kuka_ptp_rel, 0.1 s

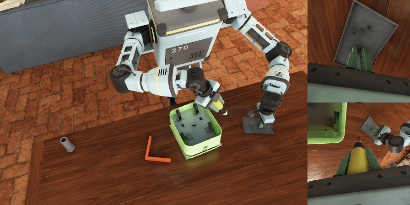R joints 115 27 -84 95 99 -67 37, 524 -6 1044, 9 49 -87, -52 77 38, 36. L joints 73 38 -63 86 60 -88 121, 525 254 775, 0 0 -100, -99 17 0, 9. Torso joints 439. Base. Camera 1095 -323 1862, -64 5 -77, 23 97 -13

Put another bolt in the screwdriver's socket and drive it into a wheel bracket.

R: GRIP(25.7)
L: PTP_REL {A1 0.01, A2 0.01, A3 0.01, A4 0.07, A5 -0.01, A6 -0.03, A7 0.05}
L: GRIP(0.2)
